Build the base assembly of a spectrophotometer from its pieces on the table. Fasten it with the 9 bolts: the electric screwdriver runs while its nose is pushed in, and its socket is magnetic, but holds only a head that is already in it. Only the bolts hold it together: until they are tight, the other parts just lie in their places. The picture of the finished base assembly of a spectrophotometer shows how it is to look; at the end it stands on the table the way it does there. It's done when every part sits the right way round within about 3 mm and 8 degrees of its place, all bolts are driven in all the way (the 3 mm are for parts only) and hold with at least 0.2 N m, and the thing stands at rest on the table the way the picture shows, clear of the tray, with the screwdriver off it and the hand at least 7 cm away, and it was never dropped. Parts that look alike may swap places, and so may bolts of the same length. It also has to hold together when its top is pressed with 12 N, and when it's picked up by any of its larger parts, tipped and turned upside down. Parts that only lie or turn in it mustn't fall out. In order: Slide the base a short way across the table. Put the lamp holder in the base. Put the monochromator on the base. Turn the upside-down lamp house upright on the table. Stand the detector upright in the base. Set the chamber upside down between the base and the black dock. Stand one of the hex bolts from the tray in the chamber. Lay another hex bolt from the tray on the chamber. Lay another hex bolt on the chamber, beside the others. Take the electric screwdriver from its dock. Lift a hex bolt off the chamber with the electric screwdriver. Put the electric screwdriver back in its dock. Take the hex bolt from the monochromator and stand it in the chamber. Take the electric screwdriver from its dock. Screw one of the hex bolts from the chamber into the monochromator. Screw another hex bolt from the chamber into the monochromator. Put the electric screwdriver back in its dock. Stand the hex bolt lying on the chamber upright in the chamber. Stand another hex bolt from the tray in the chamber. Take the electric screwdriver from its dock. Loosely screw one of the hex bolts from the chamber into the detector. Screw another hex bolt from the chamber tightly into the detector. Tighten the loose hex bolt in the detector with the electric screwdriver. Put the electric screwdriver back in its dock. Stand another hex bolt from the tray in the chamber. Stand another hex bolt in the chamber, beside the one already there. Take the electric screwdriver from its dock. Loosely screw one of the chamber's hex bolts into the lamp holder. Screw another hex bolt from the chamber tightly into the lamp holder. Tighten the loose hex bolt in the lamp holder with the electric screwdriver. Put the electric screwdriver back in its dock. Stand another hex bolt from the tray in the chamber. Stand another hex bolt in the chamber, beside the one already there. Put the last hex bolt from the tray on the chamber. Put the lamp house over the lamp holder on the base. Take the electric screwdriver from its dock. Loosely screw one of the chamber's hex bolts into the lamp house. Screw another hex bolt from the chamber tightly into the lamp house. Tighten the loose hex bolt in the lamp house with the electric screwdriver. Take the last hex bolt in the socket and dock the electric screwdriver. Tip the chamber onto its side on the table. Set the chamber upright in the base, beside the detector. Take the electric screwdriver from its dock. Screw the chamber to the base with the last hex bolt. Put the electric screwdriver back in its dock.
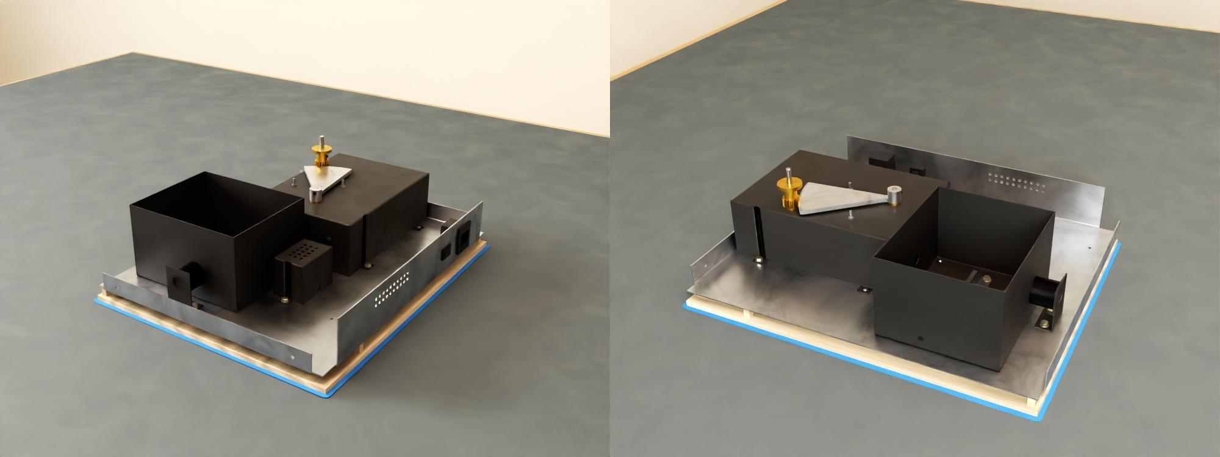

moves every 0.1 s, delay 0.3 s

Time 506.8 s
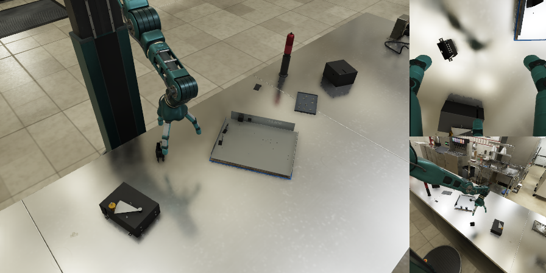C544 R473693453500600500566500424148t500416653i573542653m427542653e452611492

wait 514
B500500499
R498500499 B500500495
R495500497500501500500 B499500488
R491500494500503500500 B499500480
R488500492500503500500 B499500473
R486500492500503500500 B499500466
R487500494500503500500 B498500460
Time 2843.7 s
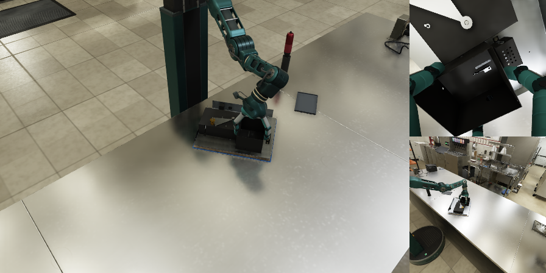C544 R546715484503600507597496525103t500436652i544525652m443533653e537661546

Rt499531497i473503496m531463493
Rt499531497i473503496m531464493
Rt499531497i473503496m531464493
Rt499531497i473503496m531464493
Rt499531497i473503496m531463493
Rt499531497i473503496m531463493
Rt499531497i473503496m531464493
Rt499531497i473503496m531464493
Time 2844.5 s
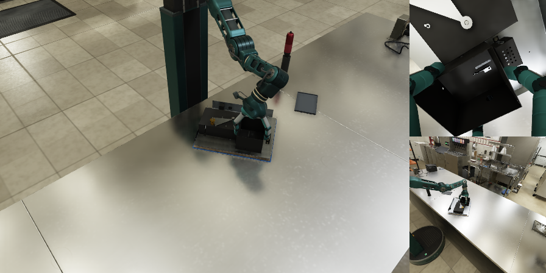C544 R546715484503600507597496525103t500436652i544525652m443533653e537661546

Rt499531497i473503496m531464493
Rt499531497i473503496m531463493
Rt499531497i473503496m531463493
Rt499531497i473503496m531464493
Rt499531497i473503496m531464493
Rt499531497i473503496m531464493
Rt499531497i473503496m531463493
Rt499531497i473503496m531463493
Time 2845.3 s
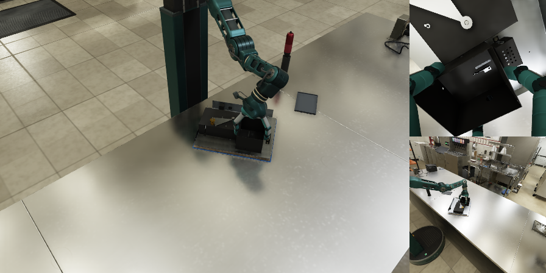C544 R546715484503600507597496525103t500436652i544525652m443533653e537661546

Rt499531497i473503496m531464493
Rt499531497i473503496m531464493
Rt499531497i473503496m531464493
Rt499531497i473503496m531463493
Rt499531497i473503496m531463493
Rt499531497i473503496m531464493
Rt499531497i473503496m531464493
Rt499531497i473503496m531464493
Rt499531497i473503496m531463493
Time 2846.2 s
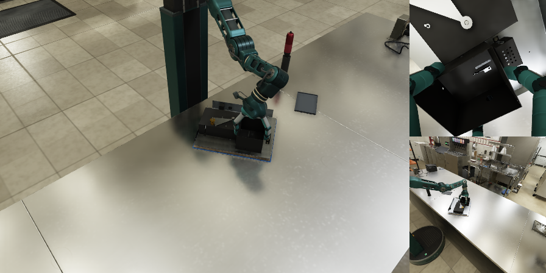C544 R546715484503600507597496525103t500436652i544525652m443533653e537661546

Rt499531497i473503496m531463493
Rt499531497i473503496m531464493
Rt499531497i473503496m531464493
Rt499531497i473503496m531464493
Rt499531497i473503496m531463493
Rt499531497i473503496m531463493
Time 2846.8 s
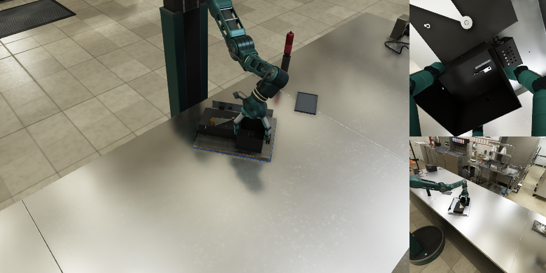C544 R546715484503600507597496525103t500436652i544525652m443533653e537661546

Rt499531497i473503496m531464493
Rt499531497i473503496m531464493
R500500500t499531497i473503496m531464493
R500500500500499499500t499531497i473503496m531463493
R500501500t499531497i473503496m531463493
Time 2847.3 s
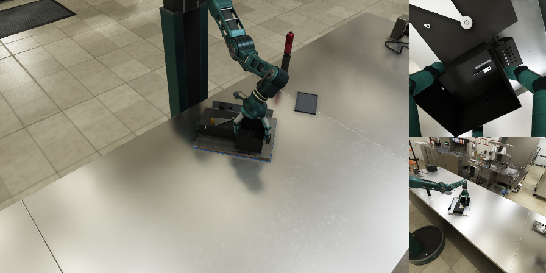C544 R546715484503600507597496525103t500436652i544525652m443533653e537661546

R501501501t499531497i473503496m531463493
Rt499531497i473503496m531464493
R501501501t499531497i473503496m531463493
R501501501t499531497i473503496m531463493
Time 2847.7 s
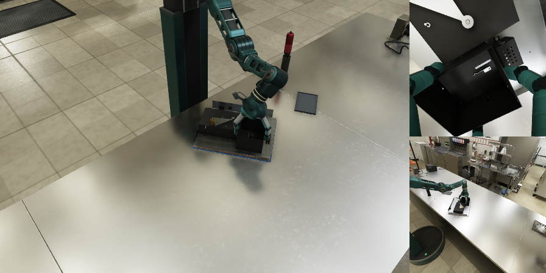C544 R546715484504600506596495526103t500436652i544525652m443533653e537662546

Rt499531497i473503496m531463493
R500502499t499531497i473503496m531463493
R500501498t499531497i473503496m532463493
Rt499531497i473503496m531464493
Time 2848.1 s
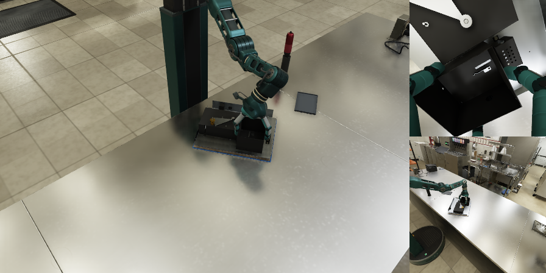C544 R547716484504600506596495526103t500436652i544525652m443533653e537662546

R499500498t499531497i473503496m531464493
R499500499t499531497i473503496m531464493
R500500500t499531497i473503496m530464493
R500501501t499531497i473503496m531464493
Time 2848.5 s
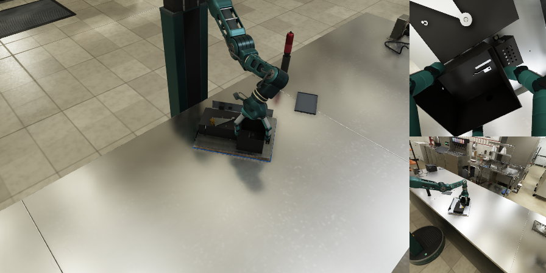C544 R547716484504600506596495526103t500437652i544525652m443533653e537661546

R500501502t499531497i473503496m532463493
Rt499531497i473503496m532463493
R500500501t499531497i473503496m531463493
Rt499531497i473503496m531463493
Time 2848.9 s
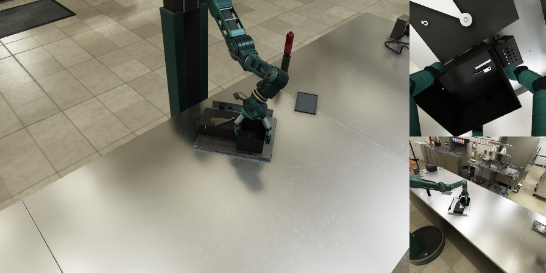C544 R547716484504600506596495526103t500437652i544525652m443533652e537662546

R500500500t499531497i473503496m531463493
Rt499531497i473503496m532463493
Rt499531497i473503496m532463493
Rt499531497i473503496m531463493
Rt499531497i473503496m531463493
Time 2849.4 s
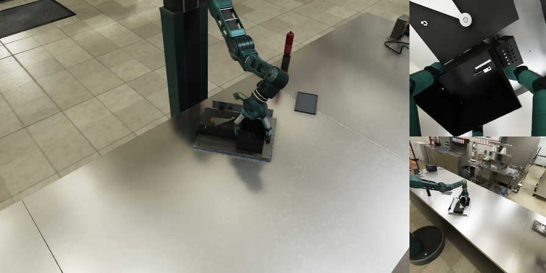C544 R547716484504600506596495526103t500437652i544525652m443533652e537661546

Rt499531497i473503496m531463493
Rt499531497i473503496m532463493
R500501500t499522500i481501498m523473498
Rt500506501i494501500m507492501
Rt500499500i501500500m499500500
Rt500499500i501501500m499501500
Rt500499500i502501500m499501500
Rt500498500i502501500m499501500
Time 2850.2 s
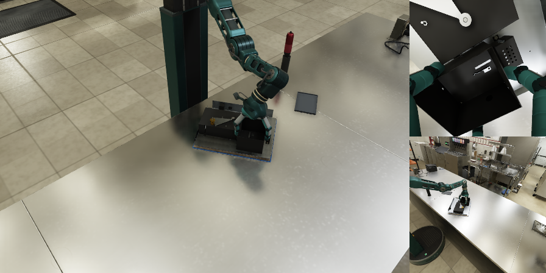C544 R547716484503600506596495526106t500435652i544526652m442534652e537661546

Rt500495500i507504500m495503500
Rt500494500i514508500m492505500
Rt500497500m494503500
Rt500501500m499501500
